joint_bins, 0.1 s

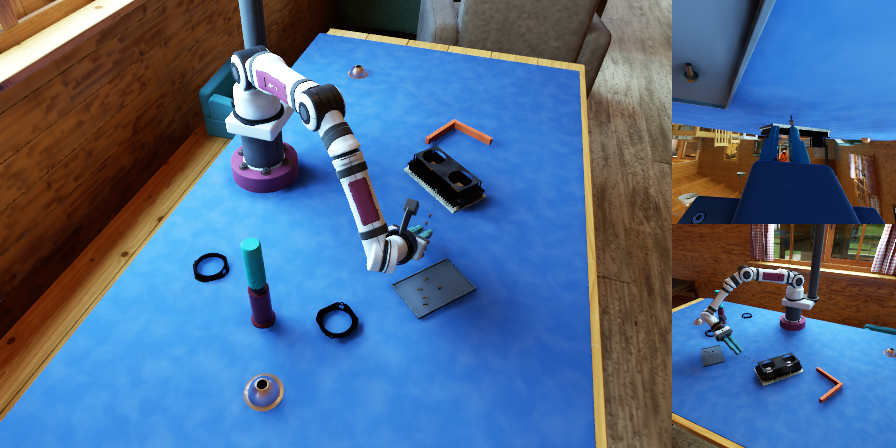R joints 40 73 66 21 99 9, 435 -119 33, 20 84 -50, -96 26 4, 12. Camera 486 -901 814, -22 67 -71, 95 31 0

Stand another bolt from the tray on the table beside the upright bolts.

125 117 135 126 106 151 38
